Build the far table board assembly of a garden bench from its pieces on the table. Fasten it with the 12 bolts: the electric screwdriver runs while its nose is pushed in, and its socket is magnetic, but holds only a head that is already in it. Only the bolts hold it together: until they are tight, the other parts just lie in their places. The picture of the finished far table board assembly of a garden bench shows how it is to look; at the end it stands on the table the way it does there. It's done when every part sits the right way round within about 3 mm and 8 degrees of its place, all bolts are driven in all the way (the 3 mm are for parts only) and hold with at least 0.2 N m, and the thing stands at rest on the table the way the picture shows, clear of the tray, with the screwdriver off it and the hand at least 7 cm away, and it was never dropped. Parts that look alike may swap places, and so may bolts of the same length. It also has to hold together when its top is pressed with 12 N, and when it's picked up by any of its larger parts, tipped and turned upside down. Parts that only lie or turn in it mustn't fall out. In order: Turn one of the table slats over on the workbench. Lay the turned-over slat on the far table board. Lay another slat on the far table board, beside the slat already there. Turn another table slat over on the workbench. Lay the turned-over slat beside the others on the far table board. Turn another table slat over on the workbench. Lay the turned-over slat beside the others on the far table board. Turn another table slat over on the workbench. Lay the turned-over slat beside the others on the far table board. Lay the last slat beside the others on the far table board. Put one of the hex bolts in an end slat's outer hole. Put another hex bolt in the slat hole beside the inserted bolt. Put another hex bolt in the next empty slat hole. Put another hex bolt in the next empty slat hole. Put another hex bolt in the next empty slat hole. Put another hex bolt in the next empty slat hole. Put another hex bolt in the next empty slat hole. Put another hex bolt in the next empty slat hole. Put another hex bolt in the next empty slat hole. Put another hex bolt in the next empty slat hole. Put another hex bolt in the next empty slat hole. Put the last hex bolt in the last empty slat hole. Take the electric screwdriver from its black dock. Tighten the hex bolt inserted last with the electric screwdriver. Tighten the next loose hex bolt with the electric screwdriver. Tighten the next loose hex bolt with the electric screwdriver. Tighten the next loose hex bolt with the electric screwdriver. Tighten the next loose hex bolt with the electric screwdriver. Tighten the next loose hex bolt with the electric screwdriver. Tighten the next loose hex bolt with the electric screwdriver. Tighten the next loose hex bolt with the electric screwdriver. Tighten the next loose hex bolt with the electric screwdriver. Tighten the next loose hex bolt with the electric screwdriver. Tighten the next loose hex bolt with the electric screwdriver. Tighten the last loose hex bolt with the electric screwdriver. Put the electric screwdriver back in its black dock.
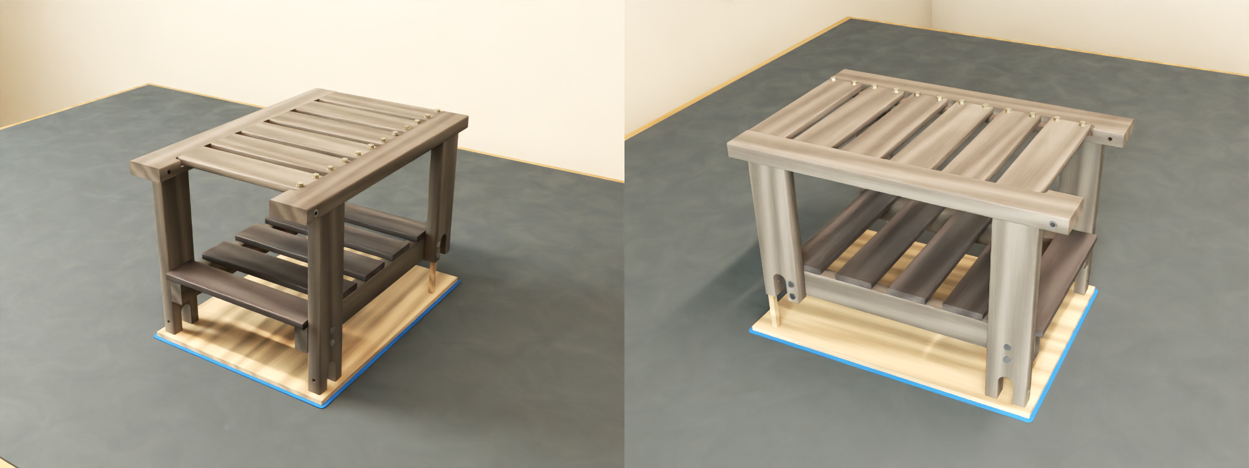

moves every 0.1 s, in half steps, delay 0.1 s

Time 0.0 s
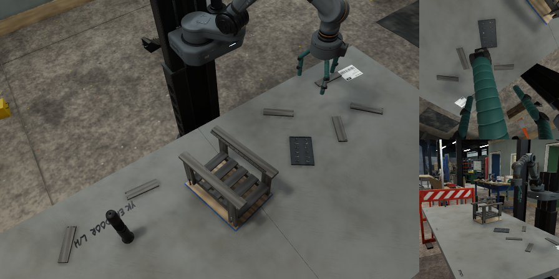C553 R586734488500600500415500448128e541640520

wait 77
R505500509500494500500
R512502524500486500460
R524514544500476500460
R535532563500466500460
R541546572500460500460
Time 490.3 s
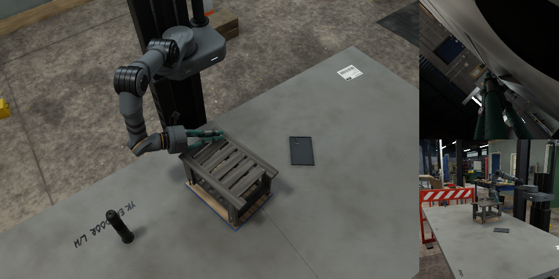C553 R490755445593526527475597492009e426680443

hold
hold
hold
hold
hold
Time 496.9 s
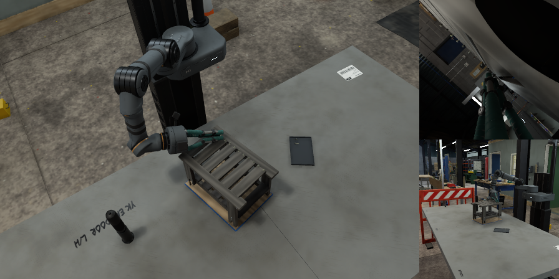C553 R490755444593526527476597492009e426680443

hold
hold
hold
hold
hold
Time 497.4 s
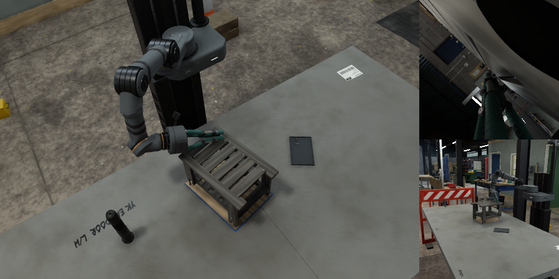C553 R490755444593526527475597492009e426680443

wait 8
R499500502
R498498503
R498500503
R498502503
R499504502
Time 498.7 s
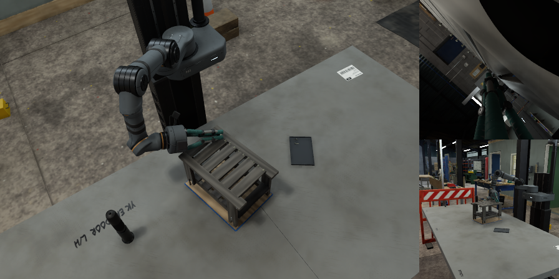C553 R490755445593526527475597492009e426680443

R500506500
R500508500
R500500500
hold
hold
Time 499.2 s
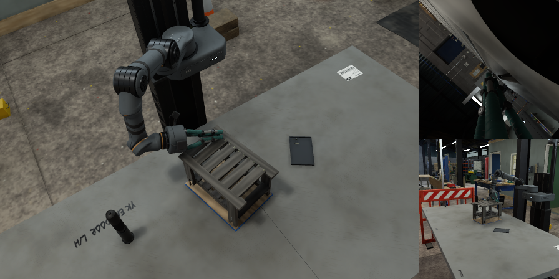C553 R490755445593526527476597492009e426680443

hold
hold
hold
hold
hold
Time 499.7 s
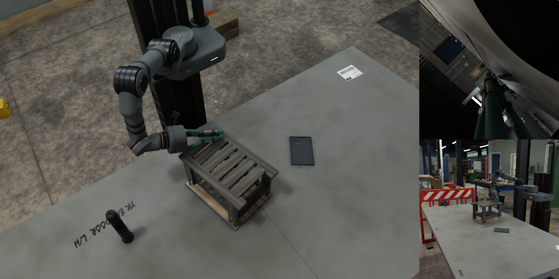C553 R490755445593526527475597492009e426680443

hold
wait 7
R501500498
R501498496
hold
R501502498
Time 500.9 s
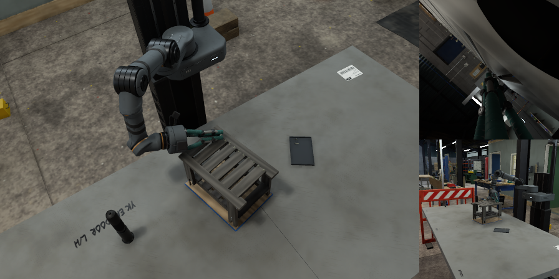C553 R490754444593526527475597492009e426680443

R500504500
R500504500
R500506500
R500500500
hold
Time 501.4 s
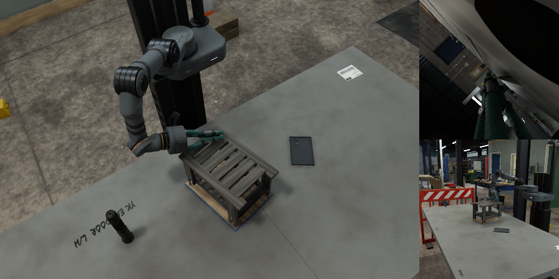C553 R490755444593525527476597493009e426680443

hold
hold
hold
hold
hold
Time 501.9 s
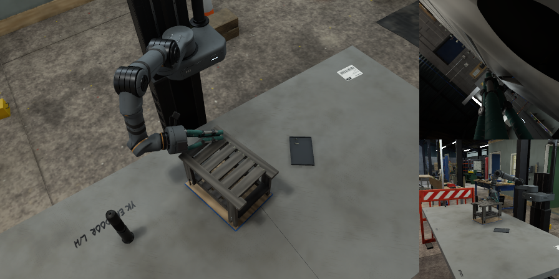C553 R490755444593526527475597492009e426680443

hold
hold
hold
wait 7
R500498500
hold
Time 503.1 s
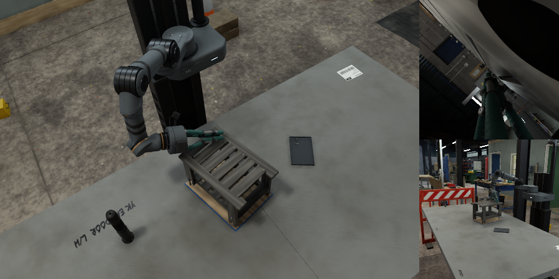C553 R490755444593526527475597492009e426680443

R500500500
R500504500
R500506500
R500506500
R500500500
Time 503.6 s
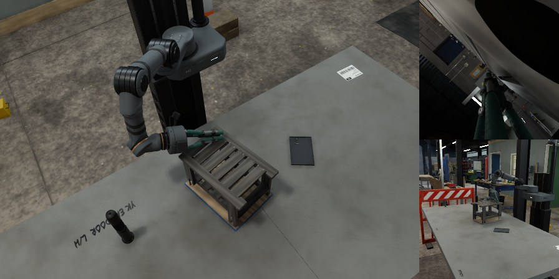C553 R490755444593525527476597493009e426680443

hold
hold
hold
hold
hold
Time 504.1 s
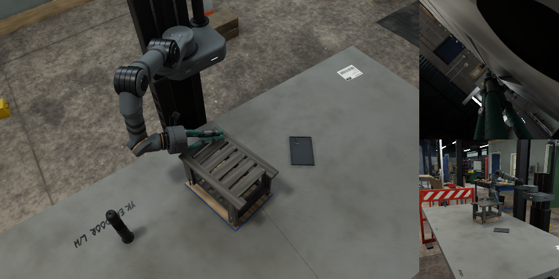C553 R490755444593526527475597492009e426680443

hold
hold
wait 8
R500496500
R500490500
R504482501497500500500
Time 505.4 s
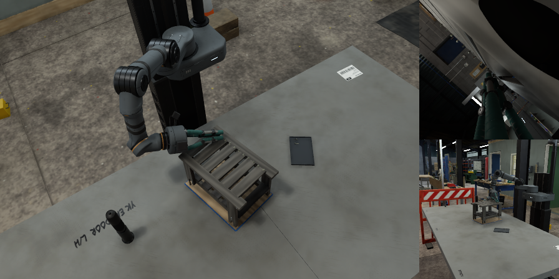C553 R490754444593526527475597492009e426679444

R509476502492498501500
R524480501479494504500
R549490502458486508500
R569500503441478510500
R576504503435474513500
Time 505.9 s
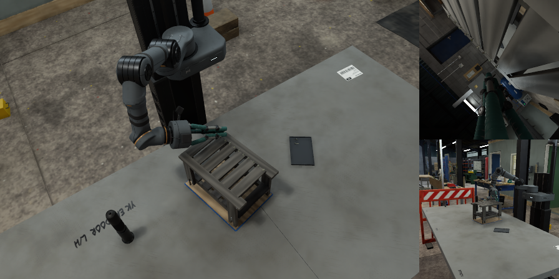C553 R498750445589536527473591469009e437667448

R575504505435470513500
R573504503436468514500
R576506503441464515500
R576508503442460516500
R576514503442458516500
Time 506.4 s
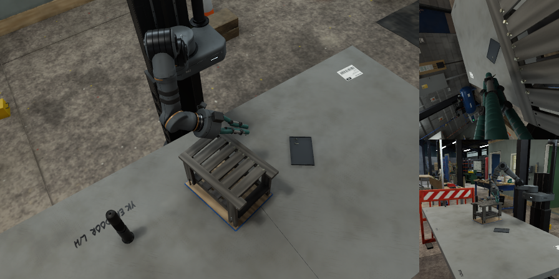C553 R518751446575561523482553417009e461654459

R572522505445456516500
R572532505449454516500
R574540502453452519500
R576550503454448520500
R576558503456446521500
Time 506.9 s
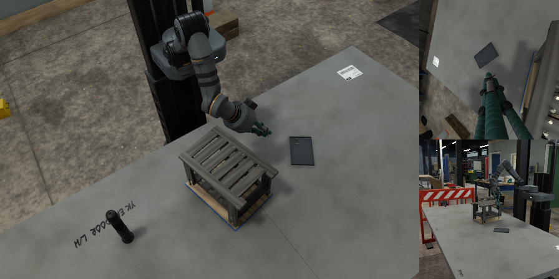C553 R538759447555582518519508402009e484653466

R574566502458444521500
R572572502464444520500
R570576501468444521500
R567580501470444522500
R564582502474444523500
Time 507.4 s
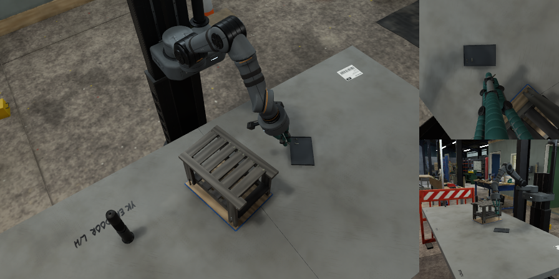C553 R558778448530595511568487428009e512666469

R564582502476444524500
R561582499479444524500
R558582500484446523500
R548572499488456521500
R531558499491470515500
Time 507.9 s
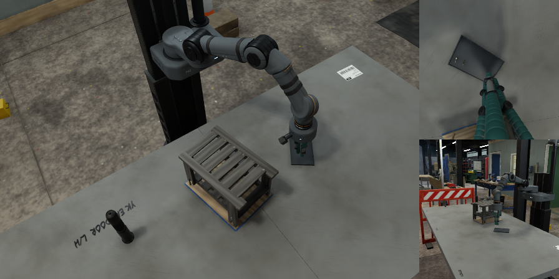C553 R575799448505600504596496474009e535693475

R515538497494482508500
R502518497
hold
hold
hold
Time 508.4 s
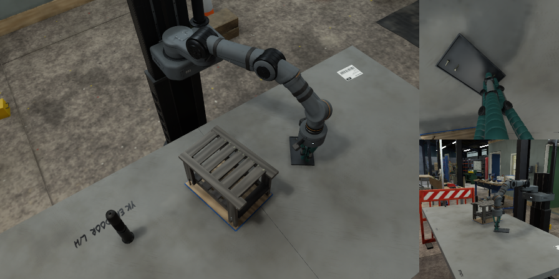C553 R578806448500600501599500485009e538701477

R500502500
R500506500
R500510500
R500508500
hold
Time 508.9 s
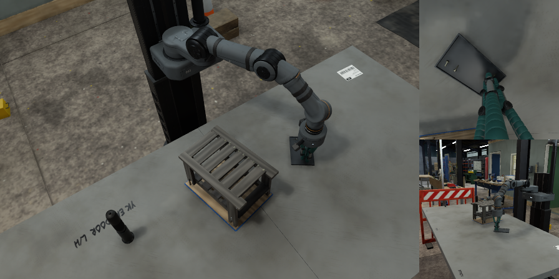C553 R579807448500600501599500485009e538702477

hold
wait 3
R500500500500500500504
hold
hold
hold
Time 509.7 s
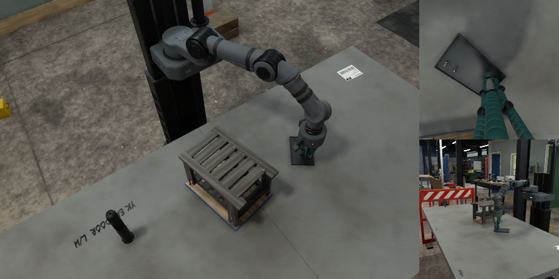C553 R579807448500600500599500485014e538702477

R503496502
R508486506498500499500
R519476512
R528470519497500498500
R533474523498500496500
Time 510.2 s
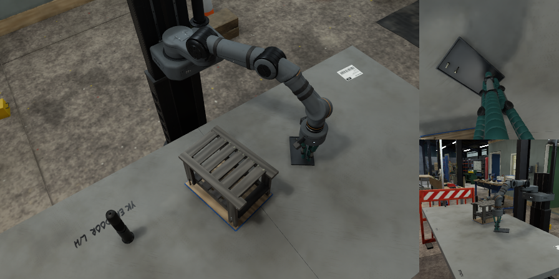C553 R581804450501600500599499485013e539699479

R528480519498500496500
R517488511
R509496505
hold
hold
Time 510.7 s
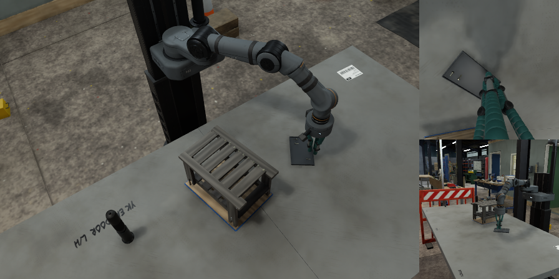C553 R587800454503600498599497485013e541697482

hold
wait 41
R495502496500500500503
R483506489502502501500
R471510482502504504500
R464516477502504504500
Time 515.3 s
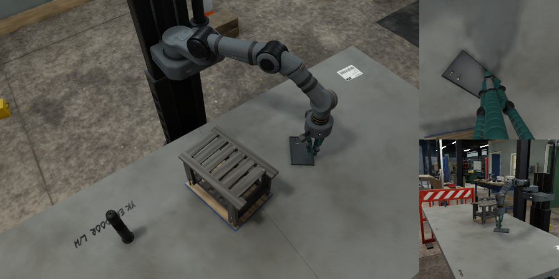C553 R584801452502600499599498484016e540697480

R467520480503502502500
R477520487503502502500
R491518495
R500514500
R502510501
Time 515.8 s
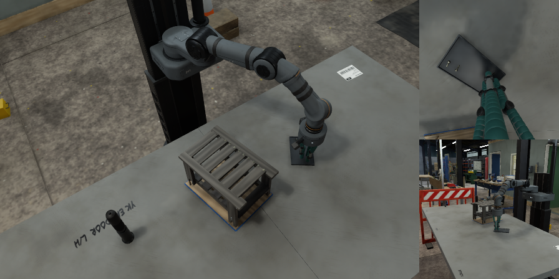C553 R579806449500600501598500482016e538701477

R500508500
R500506500
R500504500
hold
R500500500500500500491
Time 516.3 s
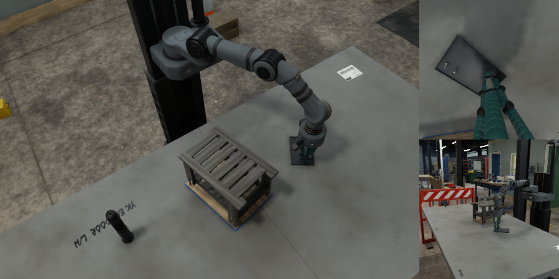C553 R579807449500600500598500482016e538702477

hold
hold
hold
hold
hold
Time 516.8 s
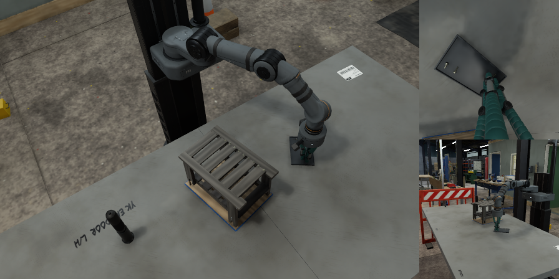C553 R579807449500600500598500482009e538702477

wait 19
R497488500500504497500
R490470500501510496500
R474448498505522491500
R454430497508538483500
R440420496513550477500
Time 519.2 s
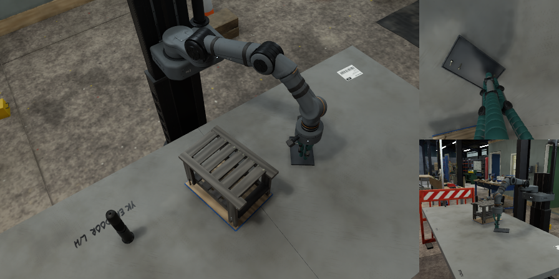C553 R574798448508600502594494466009e531686474

R434416497517554475500
R433418499521556476500
R433422499524556478500
R431422497529558479500
R431420497533556477500
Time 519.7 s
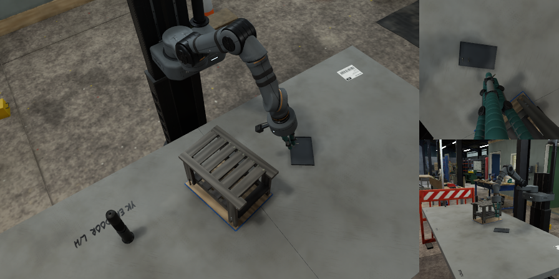C553 R556776448532594509561486422009e505661469

R430422499536556477500
R429428501540556478500
R427436499544554479500
R427444497547554478500
R427454497549552479500
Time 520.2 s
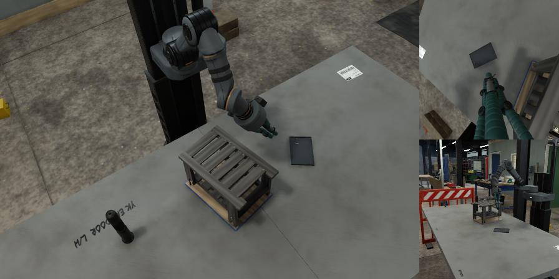C553 R536757447557581516513511401009e478651467

R427462497553550480500
R427472497556546480500
R425480495557544481500
R422488496559540482500
R424492497561538484500
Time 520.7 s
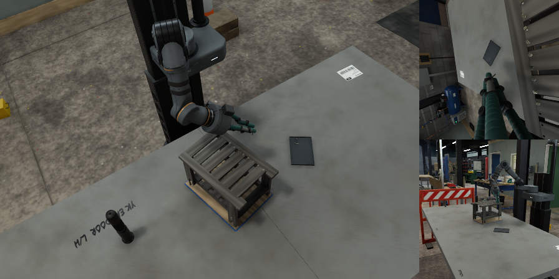C553 R516750446577559523478558422009e455655457

R425494495562534485500
R425496495565530485500
R424496497567528486500
R426496498565524487500
R440504499553516490500
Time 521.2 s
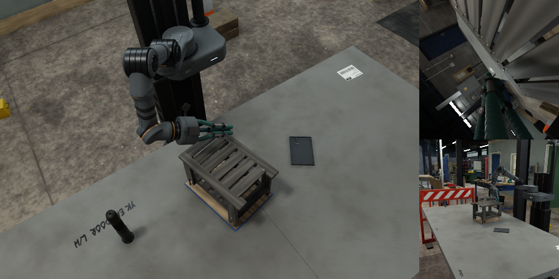C553 R495749445591533527473593476009e432670447

R463518499533508493500
R486522499515504497500
R497516498
R500510500
R500508500
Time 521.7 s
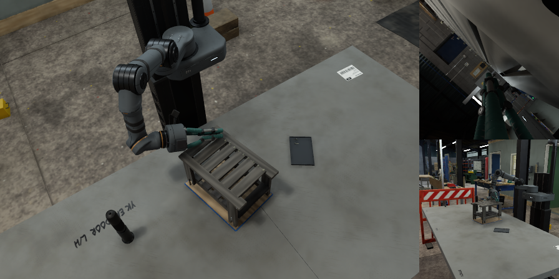C553 R490753445593525527476597493009e426679444

hold
hold
hold
hold
hold
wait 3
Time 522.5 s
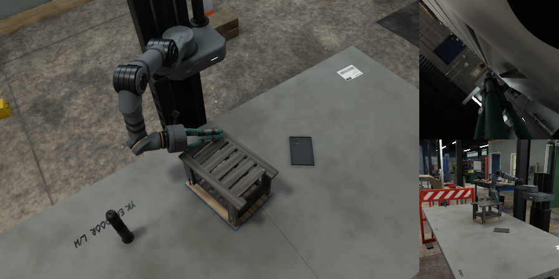C553 R490754445593526527476597492009e426679444

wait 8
R500502500
R500504497
R500506497
R500506500
hold
R500504500
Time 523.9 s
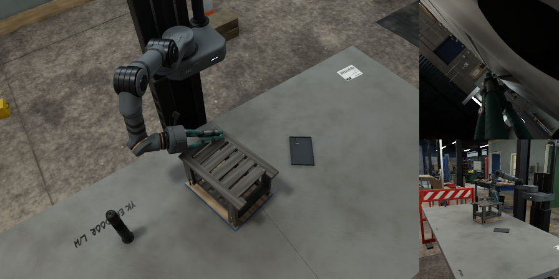C553 R490755445593526527476597492009e426680443

R500506500
R500500500
hold
hold
hold
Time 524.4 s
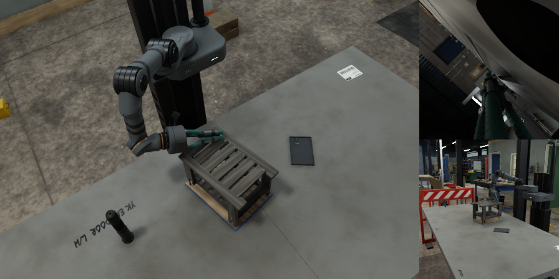C553 R490755445593526527476597492009e426680443

hold
hold
hold
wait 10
R501498498
R501496498
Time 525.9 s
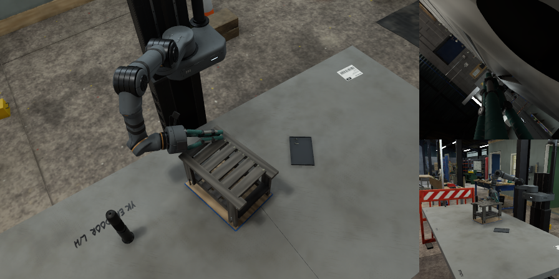C553 R490755445593526527476597492009e426680443

R500498500
R500504500
R500506500
R500506500
R500500500
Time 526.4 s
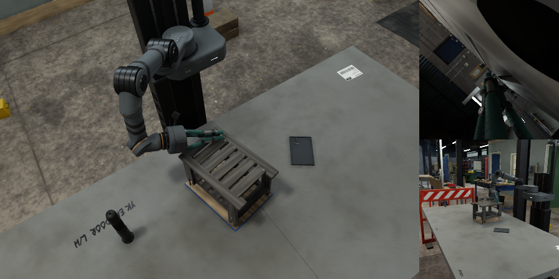C553 R490755445593525527476597492009e426680443

hold
hold
hold
hold
hold
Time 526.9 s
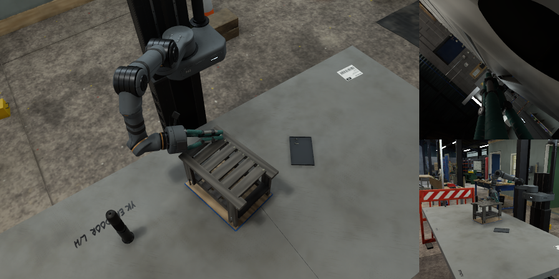C553 R490755445593526527476597492009e426680443

hold
hold
hold
hold
hold
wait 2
